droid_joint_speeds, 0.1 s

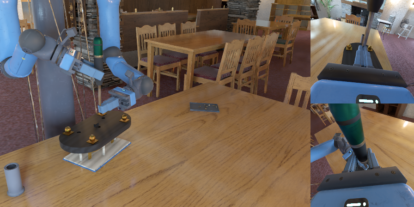R joints -3 -5 128 51 -84 133, 456 -19 302, 38 80 -47, 90 -43 -1, 31. L joints -3 -5 92 82 -72 89, 454 -11 173, 25 -96 -15, -97 -26 0, 2. Torso joints 724. Base. Camera 1291 -403 573, -74 55 -38, 58 81 3

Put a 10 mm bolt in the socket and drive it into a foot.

[-0.02, 0.04, 0.00, -0.01, -0.01, 0.04, 1.00, 0.00, 0.00, 0.00, 0.00, 0.00, 0.00, 1.00, 0.000, 0.000, 0.000, 0.00]
